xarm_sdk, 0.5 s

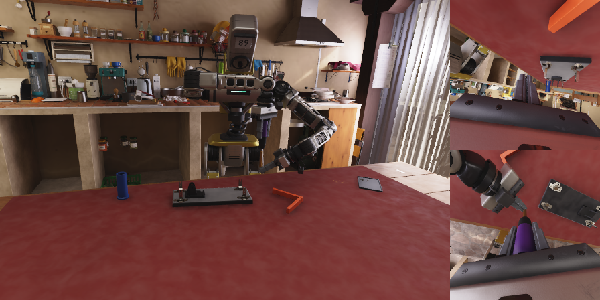R 382 82 1005, -1 0 -100, 64 -77 0, 30. L 385 93 852, -28 -76 -59, 94 -34 0, 2. Base. Camera 1499 -140 1274, -96 6 -29, 5 100 3
right.set_servo_cartesian([381.7, 81.5, 1005.2, -179.9, 0.4, 39.9])
right.set_gripper_position(232)
left.set_servo_cartesian([385.3, 93.5, 852.1, -179.7, 54.1, 70.2])
left.set_gripper_position(14)
base.move(0.0, 0.0, 0.0)

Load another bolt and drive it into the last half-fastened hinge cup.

right.set_servo_cartesian([381.0, 80.7, 1013.1, -179.9, 0.4, 43.7])
right.set_gripper_position(0)
left.set_servo_cartesian([385.3, 93.3, 853.2, -179.8, 54.2, 70.1])
left.set_gripper_position(1)
base.move(-0.2, 0.0, 0.0)
